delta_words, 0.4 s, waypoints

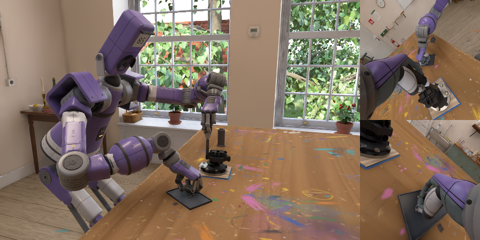R 31 497 955, 1 100 1, 98 -1 -20, 0, tips 18 40 105, 19 54 107, 6 45 63, -10 43 56. L 116 309 1161, 5 100 -4, 35 2 94, 20, tips 12 -30 124, 24 -66 125, 5 -63 124, -10 -43 56. Base. Camera 1256, 0 22 97, 100 1 0

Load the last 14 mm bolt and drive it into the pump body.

R down 2 near 1 tipaway 0t501505498i501495498m500500500r500499501 L right 1 down 5 tipaway 0 close 15t507466485i497518494m500515494r500500500 B500500500
